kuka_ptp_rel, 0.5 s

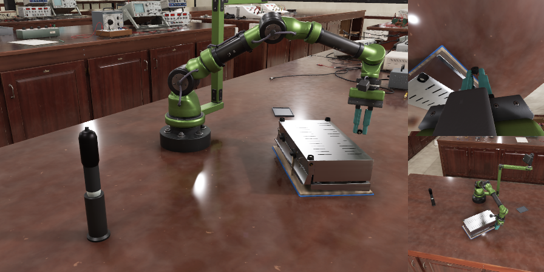R joints -23 53 18 59 -54 91 -93, 486 247 87, 4 -21 -98, 95 30 -3, 15. Camera 789 -906 479, -58 74 -35, 79 62 0

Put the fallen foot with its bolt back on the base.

PTP_REL {A1 3.62, A2 -0.24, A3 -1.33, A4 -3.04, A5 5.54, A6 8.35, A7 7.69}
GRIP(12.5)
